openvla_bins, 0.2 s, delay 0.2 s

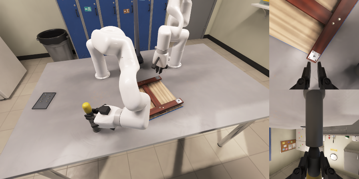R -208 121 599, -92 -1 40, -30 68 -67, 29. L 183 -146 920, 1 70 71, -80 -42 43, 17. Camera 658, -2 -71 -71

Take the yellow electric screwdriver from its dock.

127 112 112 128 128 128 0 123 128 111 128 126 126 160
